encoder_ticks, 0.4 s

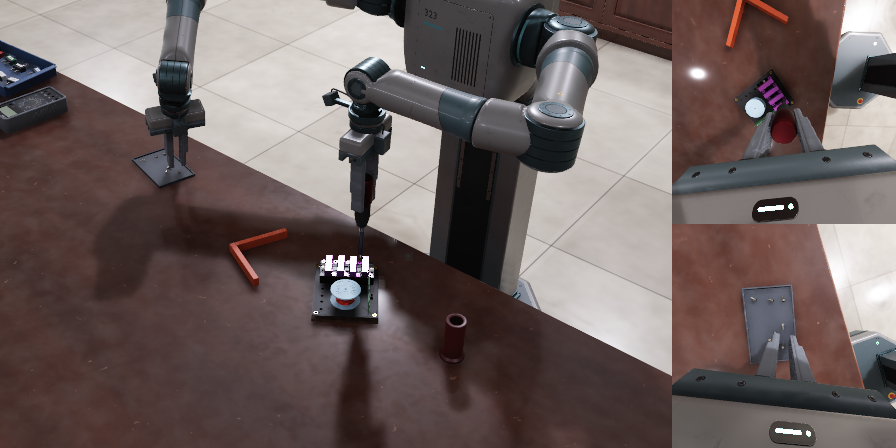R joints 94 66 -115 105 -100 82 -22, 508 -503 33, -12 -21 -97, -89 46 0, 18. L joints 95 28 -89 112 -85 92 5, 532 77 198, 0 1 -100, -98 -18 0, 38. Torso joints 655. Base. Camera 1709 943 1217, -63 -50 -60, -63 77 2
3118,2800,737,3241,915,2977,1798,18,3128,2362,1039,3324,1085,3094,2103,38,655,0,0,2048

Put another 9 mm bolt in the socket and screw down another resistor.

3115,2797,728,3240,911,2965,1801,18,3126,2362,1038,3324,1082,3093,2103,28,659,0,0,2048
